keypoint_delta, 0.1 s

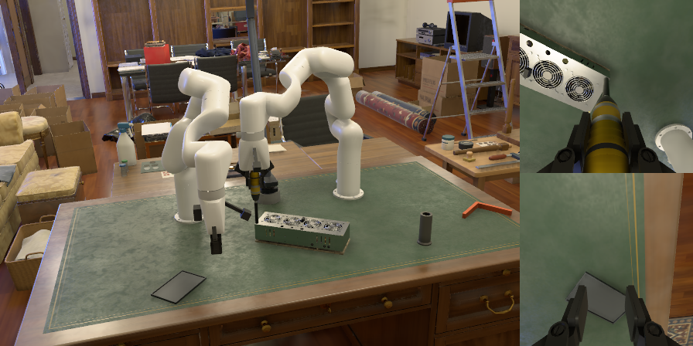R -162 708 1299, 0 100 0, 9 0 -100, 40. L -47 627 1567, -1 100 -1, -99 -1 -12, 32. Camera 856, -2 36 93, 100 5 0

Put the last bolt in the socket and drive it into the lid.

R500500500 L500502500533500505469500498
